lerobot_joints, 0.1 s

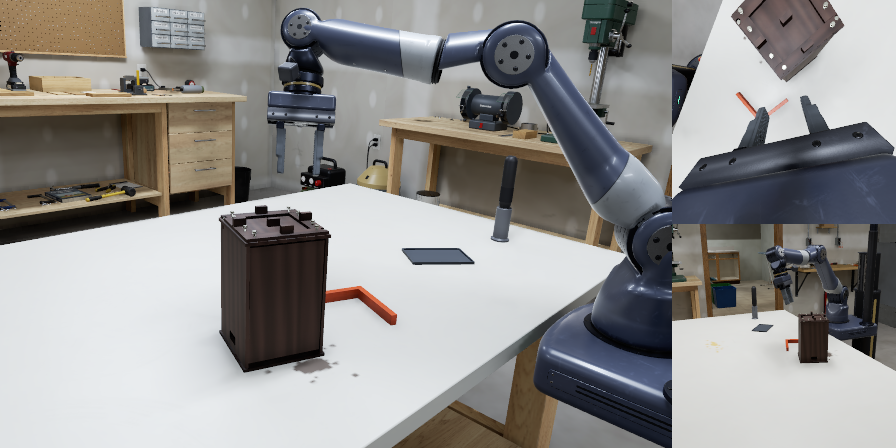R joints -28 50 32 18 102 -106, 539 334 259, -21 22 -95, 68 73 2, 48. Torso joints 405. Base. Camera -118 960 436, 64 -71 -29, -73 -68 6
{"j1.pos": -28.4, "j2.pos": 50.0, "j3.pos": 32.4, "j4.pos": 17.5, "j5.pos": 101.9, "j6.pos": -106.1, "grip.pos": 43, "t1.pos": 405.0, "forward.pos": 0.0, "left.pos": 0.0, "turn_left.pos": 0.0}

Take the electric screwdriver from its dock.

{"j1.pos": -24.3, "j2.pos": 43.3, "j3.pos": 43.3, "j4.pos": 16.4, "j5.pos": 97.5, "j6.pos": -107.3, "grip.pos": 51, "t1.pos": 405.0, "forward.pos": -0.1, "left.pos": 0.0, "turn_left.pos": 0.0}
